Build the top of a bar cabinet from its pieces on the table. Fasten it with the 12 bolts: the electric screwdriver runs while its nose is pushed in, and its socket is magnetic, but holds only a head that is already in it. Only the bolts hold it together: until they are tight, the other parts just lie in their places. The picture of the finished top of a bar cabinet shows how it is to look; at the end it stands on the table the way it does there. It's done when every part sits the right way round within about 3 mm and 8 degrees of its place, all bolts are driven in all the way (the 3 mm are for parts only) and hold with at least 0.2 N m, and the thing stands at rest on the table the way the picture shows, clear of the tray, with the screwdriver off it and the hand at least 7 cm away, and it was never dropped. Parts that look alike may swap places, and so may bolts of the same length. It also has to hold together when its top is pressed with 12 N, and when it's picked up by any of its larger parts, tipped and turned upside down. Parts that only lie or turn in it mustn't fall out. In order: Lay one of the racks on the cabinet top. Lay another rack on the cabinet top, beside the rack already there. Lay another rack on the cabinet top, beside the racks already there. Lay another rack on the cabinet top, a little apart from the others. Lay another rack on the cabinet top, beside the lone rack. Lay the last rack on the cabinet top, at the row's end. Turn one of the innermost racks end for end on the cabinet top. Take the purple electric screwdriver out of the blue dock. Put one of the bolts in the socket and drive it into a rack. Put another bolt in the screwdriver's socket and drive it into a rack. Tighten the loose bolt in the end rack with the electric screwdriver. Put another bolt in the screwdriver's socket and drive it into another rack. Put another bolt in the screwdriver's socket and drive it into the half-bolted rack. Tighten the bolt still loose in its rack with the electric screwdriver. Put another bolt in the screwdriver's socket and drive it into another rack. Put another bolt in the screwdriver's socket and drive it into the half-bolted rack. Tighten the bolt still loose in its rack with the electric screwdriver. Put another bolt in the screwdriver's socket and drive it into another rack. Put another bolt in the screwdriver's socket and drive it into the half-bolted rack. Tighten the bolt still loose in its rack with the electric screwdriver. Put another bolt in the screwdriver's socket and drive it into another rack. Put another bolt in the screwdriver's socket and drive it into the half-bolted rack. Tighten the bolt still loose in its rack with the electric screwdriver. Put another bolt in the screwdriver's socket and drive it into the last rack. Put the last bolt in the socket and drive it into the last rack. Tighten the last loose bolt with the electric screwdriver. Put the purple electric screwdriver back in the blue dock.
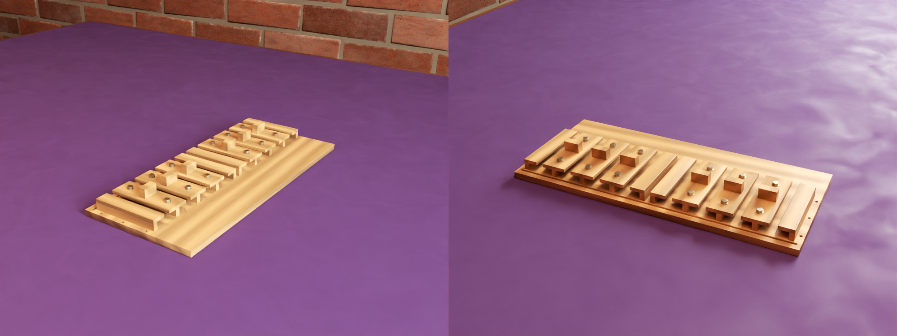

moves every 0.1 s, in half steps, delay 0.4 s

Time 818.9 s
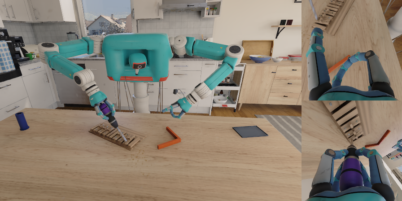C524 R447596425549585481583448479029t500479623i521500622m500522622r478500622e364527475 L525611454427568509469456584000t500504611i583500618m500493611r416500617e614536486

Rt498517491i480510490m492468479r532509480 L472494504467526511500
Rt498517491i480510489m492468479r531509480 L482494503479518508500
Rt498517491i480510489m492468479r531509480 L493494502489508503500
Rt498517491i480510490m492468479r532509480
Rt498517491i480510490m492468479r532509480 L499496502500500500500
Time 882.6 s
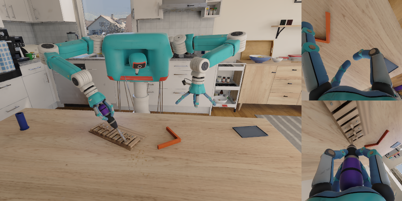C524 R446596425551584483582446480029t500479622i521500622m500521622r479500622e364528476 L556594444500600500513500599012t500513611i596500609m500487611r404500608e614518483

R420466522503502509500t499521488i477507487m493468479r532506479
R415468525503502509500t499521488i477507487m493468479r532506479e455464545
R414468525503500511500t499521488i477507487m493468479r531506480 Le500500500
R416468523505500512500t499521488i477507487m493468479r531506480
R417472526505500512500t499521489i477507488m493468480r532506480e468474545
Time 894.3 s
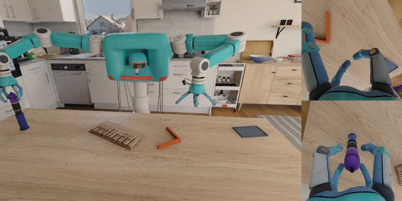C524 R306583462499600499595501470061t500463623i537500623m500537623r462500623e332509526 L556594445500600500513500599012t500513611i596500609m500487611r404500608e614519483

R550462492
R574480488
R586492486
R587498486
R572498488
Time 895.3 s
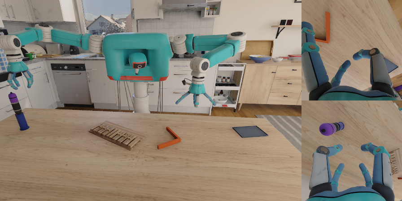C524 R330566457499600500595501469061t500463623i537500623m500537623r462500623e332503530 L556594445500600500513500599012t500513611i596500609m500487611r404500608e614519483

hold
hold
hold
hold
hold
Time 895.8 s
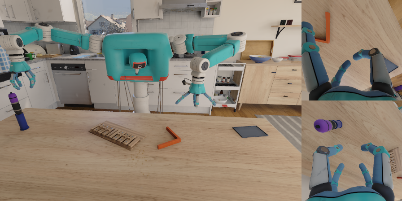C524 R333566457499600500595501470061t500463623i537500623m500537623r462500623e333502529 L556594445500600500513500599012t500513611i596500609m500487611r404500608e614519483

hold
hold
hold
hold
hold
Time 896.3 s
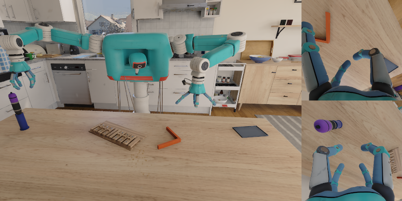C524 R333566457499600500595501470061t500463623i537500623m500537623r462500623e333502529 L556594445500600500513500599012t500513611i596500609m500487611r404500608e614519483

done
